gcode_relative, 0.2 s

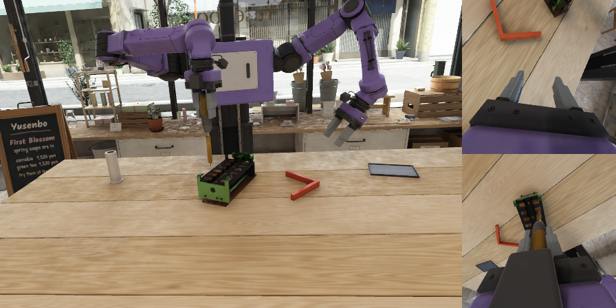R 495 -138 265, 0 0 -100, -60 -80 0, 29. L 408 299 119, -9 -58 -81, -97 -15 21, 60. Base. Camera 1412 -186 475, -93 12 -35, 14 99 -6

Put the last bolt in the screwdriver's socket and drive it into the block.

T1 G91 G1 X-1.7 Y-0.7 Z-9.0 A0.0 B0.0 C0.0 S0.0
